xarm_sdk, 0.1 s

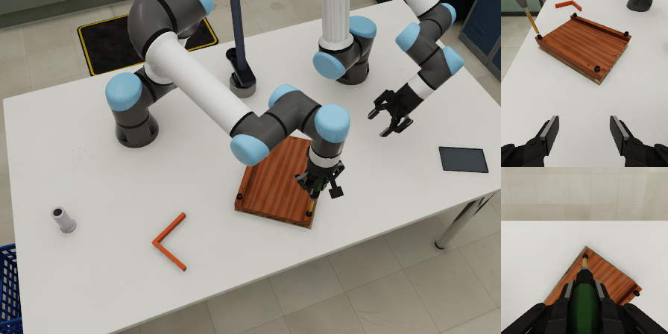R 596 -4 216, -2 1 -100, 0 -100 -1, 28. L 419 310 138, 0 -64 -77, -100 0 0, 71. Camera 1102 -386 1228, -52 19 -83, 35 94 0
right.set_servo_cartesian([595.7, -4.2, 216.1, -179.5, 1.3, 0.0])
right.set_gripper_position(277)
left.set_servo_cartesian([419.3, 310.0, 137.9, -179.8, -39.9, -90.0])
left.set_gripper_position(703)

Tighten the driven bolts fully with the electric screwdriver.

right.set_servo_cartesian([563.3, 20.6, 240.1, -179.5, 1.0, 0.1])
right.set_gripper_position(0)
left.set_servo_cartesian([419.4, 309.9, 138.0, -179.8, -40.0, -90.1])
